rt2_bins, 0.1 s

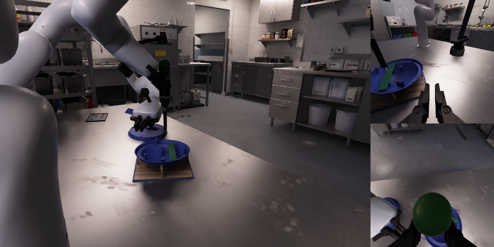R 420 18 256, 70 -10 -71, -15 -99 0, 33. L 404 145 91, -68 -69 -24, -71 70 0, 10. Camera 101 -587 343, 54 79 -30, 83 -56 1

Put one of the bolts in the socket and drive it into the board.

0 130 124 125 128 128 125 253 128 128 128 128 128 128 226
